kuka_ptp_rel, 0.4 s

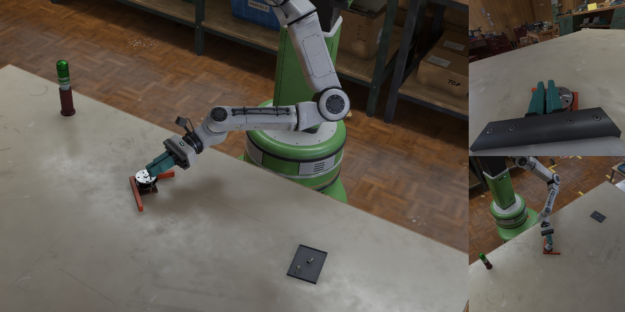R joints -69 43 120 117 25 -34 115, 786 -192 79, 84 -50 -24, -51 -86 1, 8. Torso joints 452. Base. Camera 2114 515 1349, -73 -26 -63, -37 93 5

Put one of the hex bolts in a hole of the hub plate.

PTP_REL {A1 0.24, A2 0.00, A3 0.14, A4 0.14, A5 0.00, A6 -0.43, A7 0.23}
GRIP(0.4)
